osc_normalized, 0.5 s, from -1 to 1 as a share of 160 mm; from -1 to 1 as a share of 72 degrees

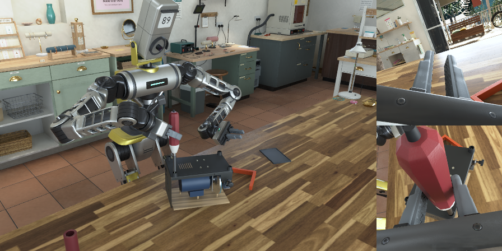R 469 -199 1070, 2 83 -56, 100 -3 0, 34. L 402 245 920, 97 12 22, 22 -81 -54, 17. Base. Camera 1279 -859 1531, -69 62 -38, 67 75 0

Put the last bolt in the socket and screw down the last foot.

[0.000, 0.007, -0.013, 0.000, 0.000, 0.000, 0.57, 0.000, 0.000, 0.000, 0.000, 0.000, 0.000, 0.70, 0.000, 0.000, 0.000]
